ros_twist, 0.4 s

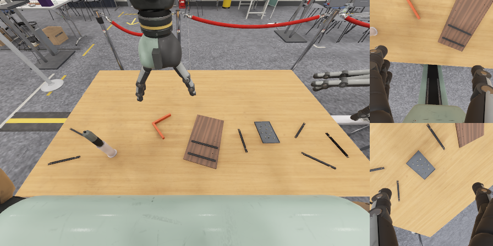R 407 -491 356, 23 24 -94, 54 78 33, 126, tips 0 -76 145, 23 103 129, 0 74 147, -23 103 129. L 408 51 400, 0 0 -100, 0 -100 0, 126, tips 0 76 145, 23 -74 147, 0 -74 147, -23 -74 147. Base. Head 0 55. Camera 125 -2 642, 57 0 -82, 0 -100 0

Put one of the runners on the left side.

right_twist: {linear: {x: -0.009, y: 0.061, z: -0.138}, angular: {x: 0.48, y: -0.04, z: -0.23}}
right_gripper: {position: 0.126}
right_thumb: {thumb_x: 0.000, thumb_y: 0.000, thumb_z: 0.000}
right_index: {index_x: 0.000, index_y: 0.000, index_z: 0.000}
right_middle: {middle_x: 0.000, middle_y: 0.000, middle_z: 0.000}
right_ring: {ring_x: 0.000, ring_y: 0.000, ring_z: 0.000}
left_twist: {linear: {x: 0.000, y: 0.000, z: 0.000}, angular: {x: 0.00, y: 0.00, z: 0.00}}
left_gripper: {position: 0.126}
left_thumb: {thumb_x: 0.000, thumb_y: 0.000, thumb_z: 0.000}
left_index: {index_x: 0.000, index_y: 0.000, index_z: 0.000}
left_middle: {middle_x: 0.000, middle_y: 0.000, middle_z: 0.000}
left_ring: {ring_x: 0.000, ring_y: 0.000, ring_z: 0.000}
cmd_vel: {linear: {x: 0.000, y: 0.000}, angular: {z: 0.000}}
head: {pan: 0.00, tilt: 0.00}
